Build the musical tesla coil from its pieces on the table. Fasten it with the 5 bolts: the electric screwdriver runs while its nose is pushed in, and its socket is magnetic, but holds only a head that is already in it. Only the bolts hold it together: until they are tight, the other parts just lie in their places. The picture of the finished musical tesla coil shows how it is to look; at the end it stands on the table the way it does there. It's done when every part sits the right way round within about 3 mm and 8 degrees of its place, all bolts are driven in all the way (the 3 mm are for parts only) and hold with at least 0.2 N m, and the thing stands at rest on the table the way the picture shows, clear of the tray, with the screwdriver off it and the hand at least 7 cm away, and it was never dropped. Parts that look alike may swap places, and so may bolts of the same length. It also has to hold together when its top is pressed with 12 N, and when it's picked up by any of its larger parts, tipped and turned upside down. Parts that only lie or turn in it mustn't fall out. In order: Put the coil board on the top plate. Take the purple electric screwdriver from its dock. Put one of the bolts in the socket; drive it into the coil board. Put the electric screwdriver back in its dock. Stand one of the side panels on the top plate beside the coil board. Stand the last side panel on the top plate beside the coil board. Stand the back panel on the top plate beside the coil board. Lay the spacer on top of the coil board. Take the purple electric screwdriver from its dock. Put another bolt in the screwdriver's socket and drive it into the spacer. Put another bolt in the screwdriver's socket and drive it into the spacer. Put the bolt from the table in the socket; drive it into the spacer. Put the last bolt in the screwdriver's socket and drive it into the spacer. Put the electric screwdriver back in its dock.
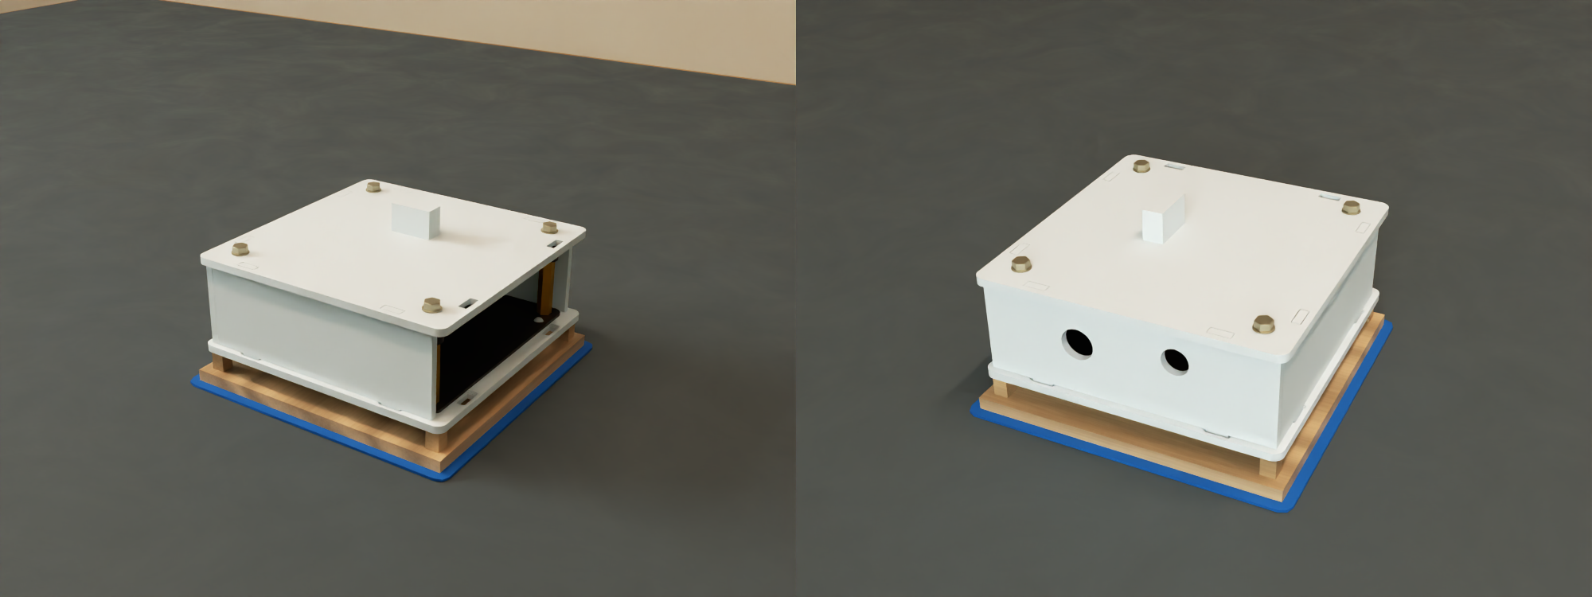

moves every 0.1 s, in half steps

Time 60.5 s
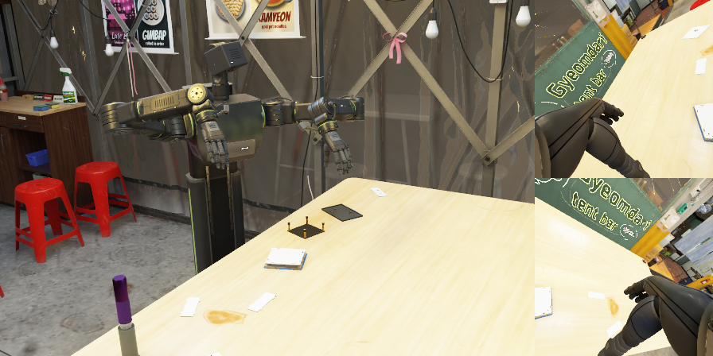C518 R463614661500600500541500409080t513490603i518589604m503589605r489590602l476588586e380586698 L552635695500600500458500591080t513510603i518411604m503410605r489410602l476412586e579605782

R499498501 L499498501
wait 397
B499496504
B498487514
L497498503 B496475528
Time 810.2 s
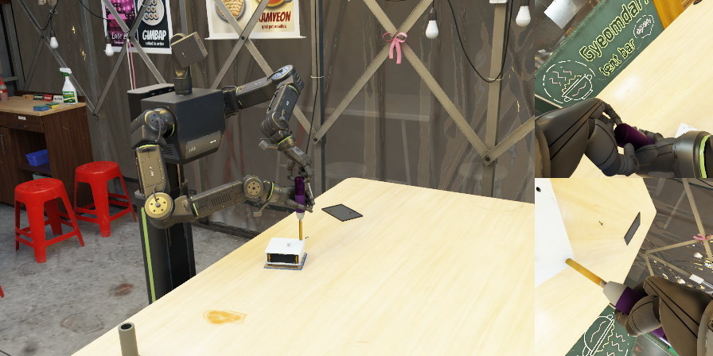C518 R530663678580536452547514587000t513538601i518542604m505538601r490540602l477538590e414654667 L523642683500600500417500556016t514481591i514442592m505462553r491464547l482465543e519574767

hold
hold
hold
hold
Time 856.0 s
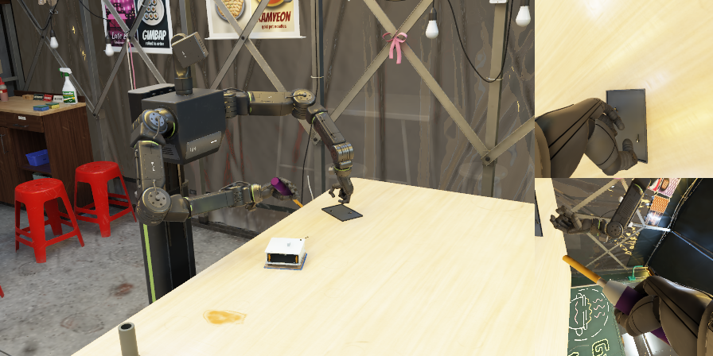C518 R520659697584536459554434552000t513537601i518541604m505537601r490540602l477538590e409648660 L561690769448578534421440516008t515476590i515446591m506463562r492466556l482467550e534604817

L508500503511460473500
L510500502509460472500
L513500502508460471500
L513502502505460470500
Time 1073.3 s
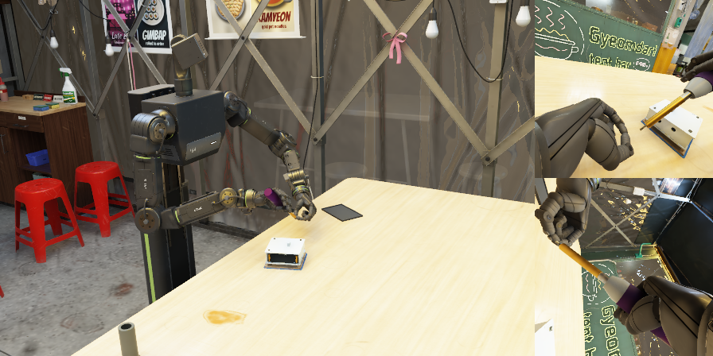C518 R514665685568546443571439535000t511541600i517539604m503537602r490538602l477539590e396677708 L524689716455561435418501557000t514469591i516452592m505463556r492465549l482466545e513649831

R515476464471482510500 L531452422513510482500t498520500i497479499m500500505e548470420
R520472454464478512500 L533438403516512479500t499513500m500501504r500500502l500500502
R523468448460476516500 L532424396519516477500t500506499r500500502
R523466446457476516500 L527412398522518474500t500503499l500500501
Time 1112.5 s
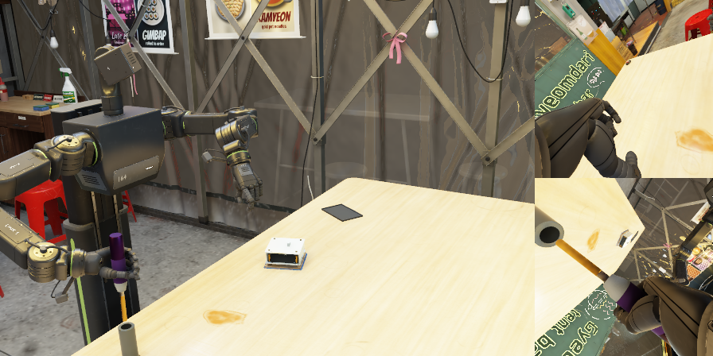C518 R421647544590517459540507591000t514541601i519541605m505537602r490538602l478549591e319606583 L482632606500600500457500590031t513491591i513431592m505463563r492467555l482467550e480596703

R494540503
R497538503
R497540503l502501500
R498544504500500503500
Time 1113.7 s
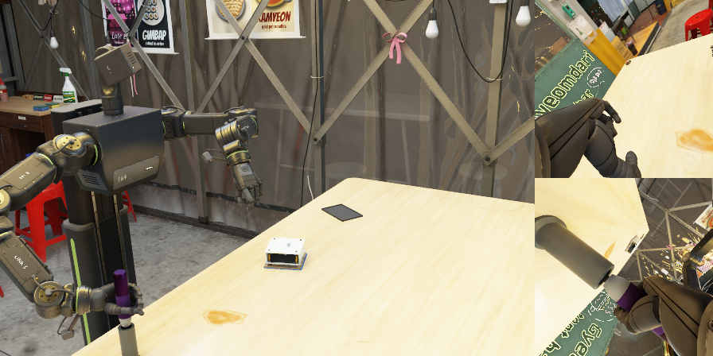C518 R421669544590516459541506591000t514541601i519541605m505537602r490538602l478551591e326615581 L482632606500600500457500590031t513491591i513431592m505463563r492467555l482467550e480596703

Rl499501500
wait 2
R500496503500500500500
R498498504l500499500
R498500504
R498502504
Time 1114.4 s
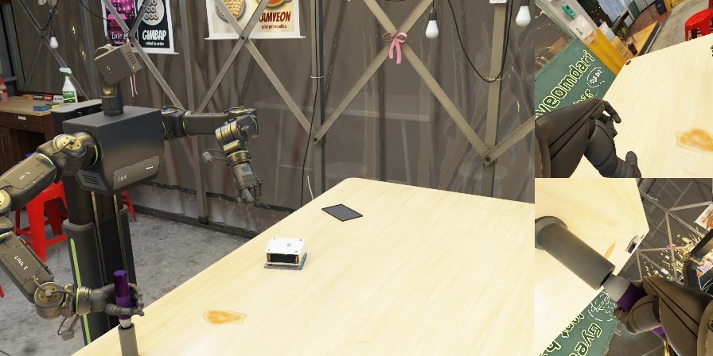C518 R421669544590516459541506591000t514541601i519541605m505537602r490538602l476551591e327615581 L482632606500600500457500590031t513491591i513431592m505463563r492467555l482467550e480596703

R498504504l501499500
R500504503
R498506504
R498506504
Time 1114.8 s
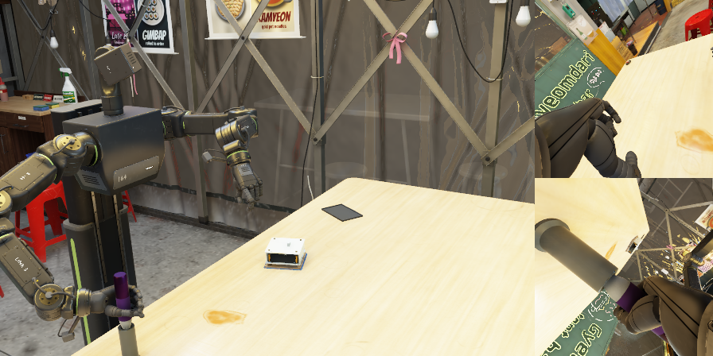C518 R421670544590516459541506591000t514541601i519541605m505537602r490538602l477550591e327616581 L482632606500600500457500590031t513491591i513431592m505463563r492467555l482467550e480596703

R498506504
R500506503
R499506501l501499500e513502496
R499506501
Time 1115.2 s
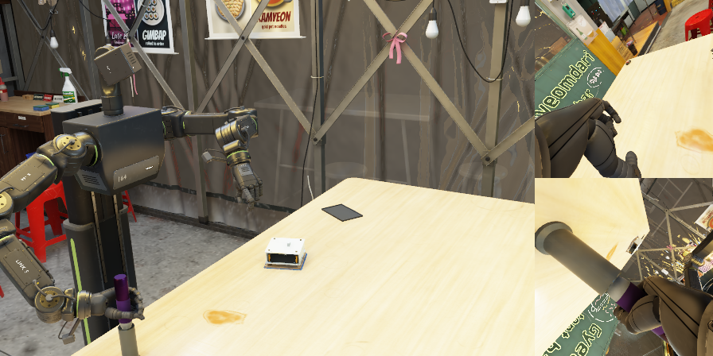C518 R421672544590516459541506591000t514541601i519541605m505537602r490538602l477550591e328617581 L482632606500600500457500590031t513491591i513431592m505463563r492467555l482467550e480595703

R498506504
R498506504
R500496503
hold
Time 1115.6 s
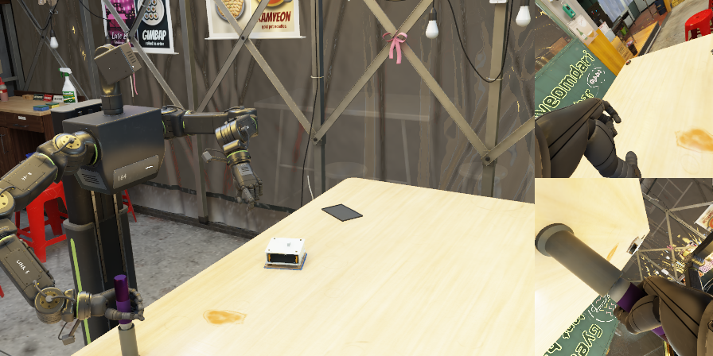C518 R420672544590517459541506591000t514541601i519541605m505537602r490538602l477550591e329616580 L482631606500600500457500590031t513491591i513431592m505463563r492467555l482467550e480595703

hold
hold
Rt496526483
hold
Rt497517491i497483492m499496498
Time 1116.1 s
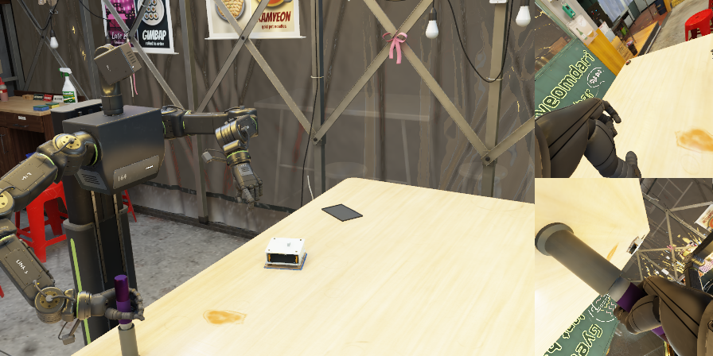C518 R421672544590516459541506591000t514541601i519541605m505537602r490538602l477550591e328616580 L482632606500600500457500590031t513491591i513431592m505463563r492467555l482467550e480595703

Rt499504498i499496498m500499499
Rt500499500i500501500m500501500r500501500l500501500
Rt501498500m501502500r500502500l500502500
Rt500498500i500500499m501503500r500503500l500503500
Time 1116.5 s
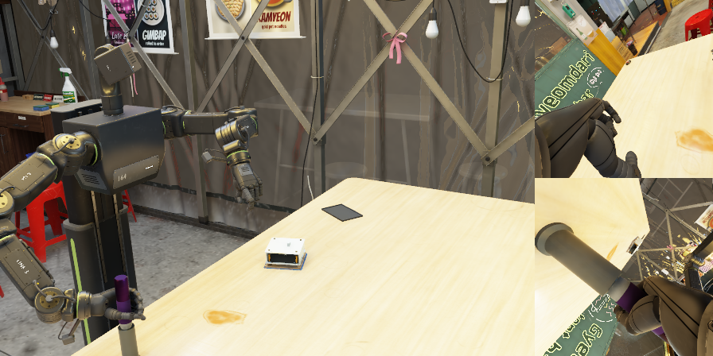C518 R420672544590516459541506591000t514540600i519545606m505538602r490539602l477551591e328616580 L482632606500600500457500590031t513491591i513431592m505463563r492467555l482467550e480595703

Rt500497501i500501499m501504501r500504500l500503500
Rt499489502i500508499m501510502r500507500l500505500
Rt499478504i499514500m501515503r499519500l500510500
Rt498467503i500516500m500522503r500524501l500514501
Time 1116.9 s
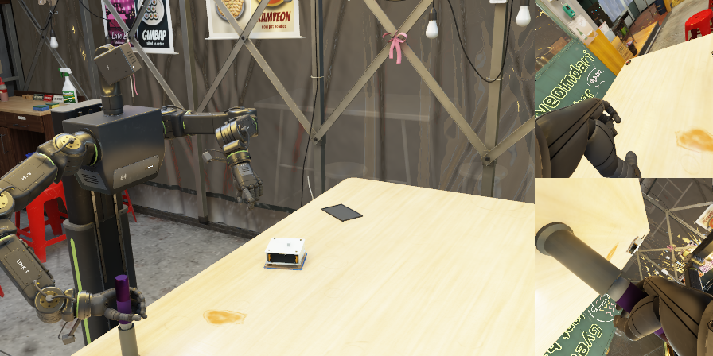C518 R421672544590517459541506591012t514527603i519555605m506549604r489551602l477559592e328616580 L482632606500600500457500590031t513491591i513431592m505463563r492467555l482467550e480595703

Rt499474502i499519500m499519502r500524500l499519500
Rt499479501i499519500m498519502r501516501l500518498
Rt500484500i499519500m498522501r500518500l500516495
Rt500488500i499514500m498519500r500515500l501510496
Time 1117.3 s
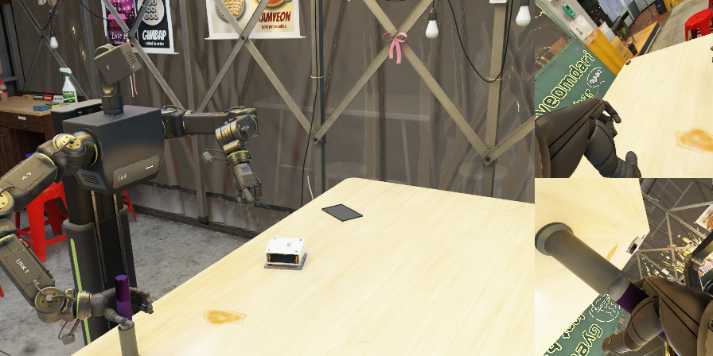C518 R421672544590517459541506591058t513502605i518575606m504571606r490573603l476579590e328616580 L482632606500600500457500590031t513491591i513431592m505463563r492467555l482467550e480595703

Rt500494500
Rl500501500
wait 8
R497498503t500498500i500502500m500502500r500502500l500502499
R494498505t500497500i500503500r500503500
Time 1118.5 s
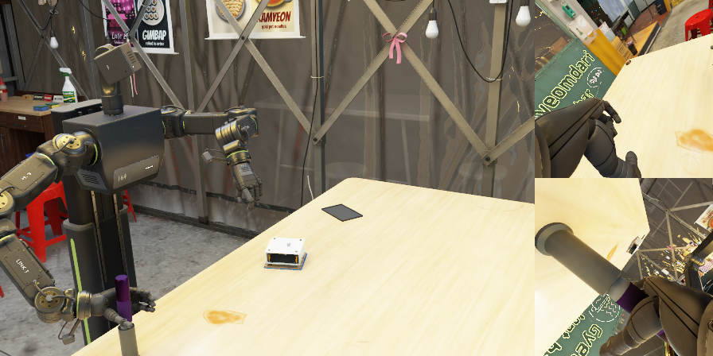C518 R421672544590517459541506591075t513495605i518583605m503584605r489584603l476583588e328616580 L482632606500600500457500590031t513491591i513431592m505463563r492467555l482467550e480595703

R486498508i500502500m500502500
R471498516
R455498523
R442498529
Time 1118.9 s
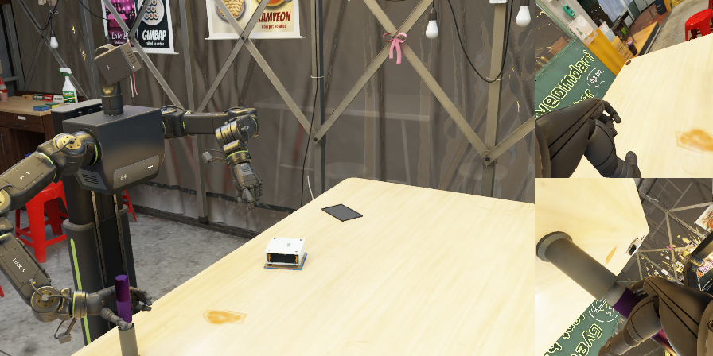C518 R417672546590517459541506591079t513493604i518585605m503585605r489586603l476585587e325615581 L483632606500600500457500590031t513491591i513431592m505463563r492467555l482467550e480595703

R434496532
R430498533
R427498536
R429500536
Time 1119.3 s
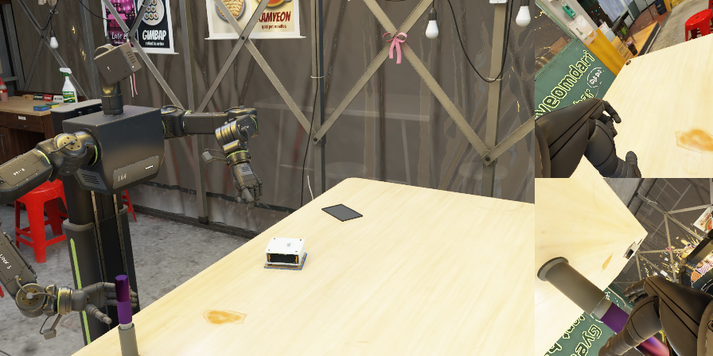C518 R406672551589517458541506591080t513493604i518585605m503585605r489586603l476585587e318610584 L482632606500600500457500590031t513491591i513431592m505463563r492467555l482467550e480595703

R434500535
R447498528
R460498518
R476498512
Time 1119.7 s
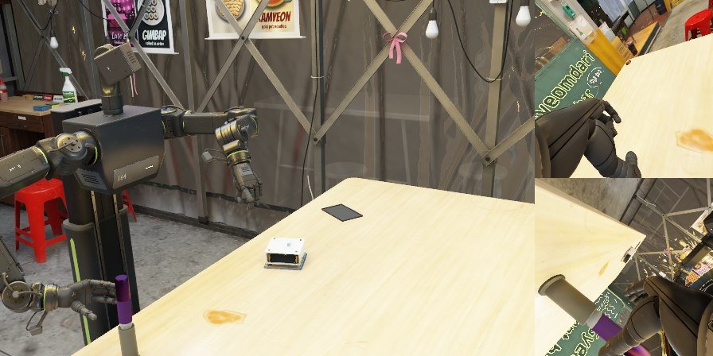C518 R398672555589517458541506591080t513493604i518585605m503585605r489586603l476585587e313606586 L482632606500600500457500590031t513491591i513431592m505463563r492467555l482467550e480595703

hold
hold
hold
hold
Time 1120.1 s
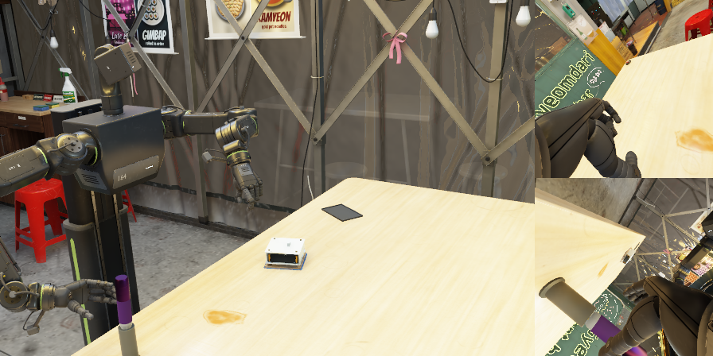C518 R396672556590517459541506591080t513493604i518585605m503585605r489586603l476585587e312605586 L482632606500600500457500590031t513491591i513431592m505463563r492467555l482467550e480595703

hold
hold
hold
hold
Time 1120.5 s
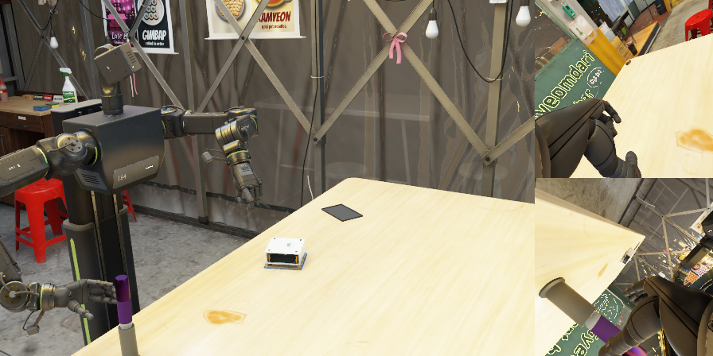C518 R396672556590517459541506591080t513493604i518585605m503585605r489586603l476585587e312605586 L482632606500600500457500590031t513491591i513431592m505463563r492467555l482467550e480595703

hold
hold
hold
hold
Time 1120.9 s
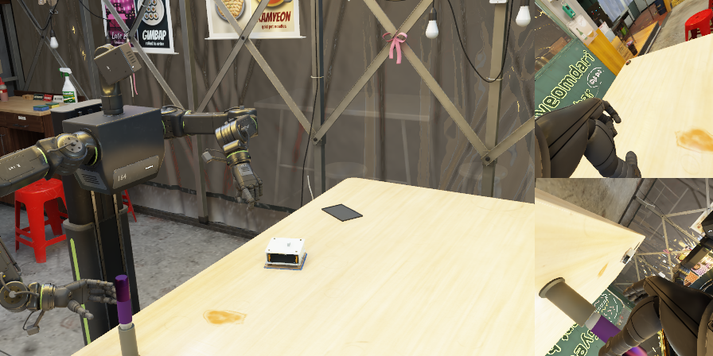C518 R396672556590517459541506591080t513493604i518585605m503585605r489586603l476585587e312605586 L482632606500600500457500590031t513491591i513431592m505463563r492467555l482467550e480595703

done
